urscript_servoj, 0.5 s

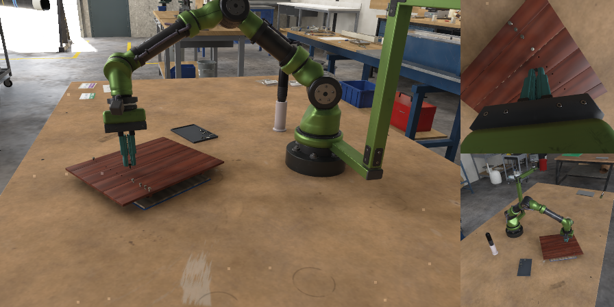R joints 20 48 29 77 -28 71 71, 509 35 70, -3 25 -97, 100 8 -1, 6. Camera 472 912 459, -22 -89 -40, -97 23 2
servoj([0.3462, 0.8319, 0.5081, 1.3443, -0.4841, 1.2470, 1.2331])
rq_move(239)

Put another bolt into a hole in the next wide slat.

servoj([0.3310, 0.8712, 0.5168, 1.3164, -0.4578, 1.2226, 1.2469])
rq_move(255)
